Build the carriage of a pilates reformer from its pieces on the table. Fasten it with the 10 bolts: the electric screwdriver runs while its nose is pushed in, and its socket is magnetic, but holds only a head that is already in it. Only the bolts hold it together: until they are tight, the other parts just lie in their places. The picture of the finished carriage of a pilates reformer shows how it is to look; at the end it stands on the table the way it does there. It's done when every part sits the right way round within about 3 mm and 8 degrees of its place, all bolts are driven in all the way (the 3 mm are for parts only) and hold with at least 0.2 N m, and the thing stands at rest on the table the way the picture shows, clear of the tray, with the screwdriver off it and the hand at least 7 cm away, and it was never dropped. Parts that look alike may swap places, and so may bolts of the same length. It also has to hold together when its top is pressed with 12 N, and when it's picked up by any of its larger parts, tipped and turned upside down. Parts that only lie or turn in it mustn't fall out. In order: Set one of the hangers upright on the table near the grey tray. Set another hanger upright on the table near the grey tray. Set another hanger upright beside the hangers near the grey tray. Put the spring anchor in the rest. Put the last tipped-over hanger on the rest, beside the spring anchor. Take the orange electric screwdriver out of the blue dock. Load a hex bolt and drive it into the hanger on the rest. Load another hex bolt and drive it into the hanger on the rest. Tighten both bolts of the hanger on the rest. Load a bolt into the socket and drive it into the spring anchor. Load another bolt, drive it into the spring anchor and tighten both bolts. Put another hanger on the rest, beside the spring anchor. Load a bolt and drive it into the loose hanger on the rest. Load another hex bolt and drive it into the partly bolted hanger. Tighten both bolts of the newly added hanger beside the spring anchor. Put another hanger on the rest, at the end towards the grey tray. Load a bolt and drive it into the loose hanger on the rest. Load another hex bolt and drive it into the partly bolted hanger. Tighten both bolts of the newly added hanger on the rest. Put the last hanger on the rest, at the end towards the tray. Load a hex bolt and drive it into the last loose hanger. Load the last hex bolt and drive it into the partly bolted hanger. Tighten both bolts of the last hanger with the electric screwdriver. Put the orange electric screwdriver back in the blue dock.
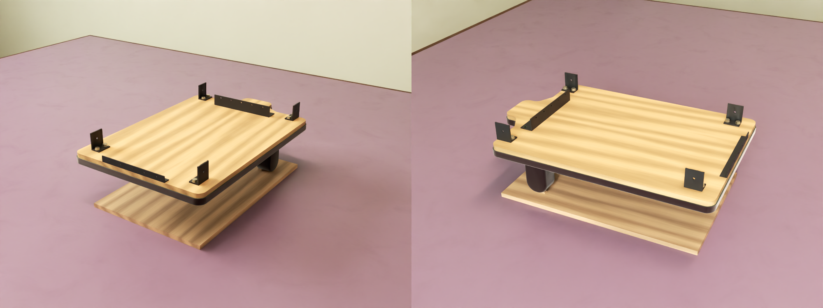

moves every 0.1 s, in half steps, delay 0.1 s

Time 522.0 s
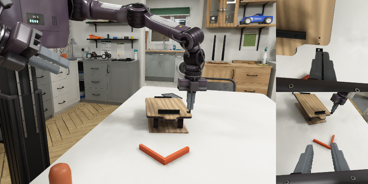C514 R454515372563547562578458453031e334462342 L556569450500600500600500499001e499471490

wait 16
L496500504
L496502508
L496504514
L496508520
L498512522
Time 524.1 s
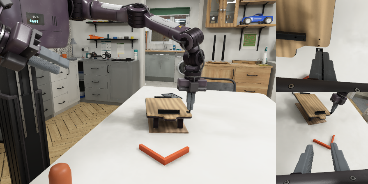C514 R454516372563547562578458453031e335462342 L556570452500600500600500499001e499471492

L498512520
L496510516
hold
L496502504
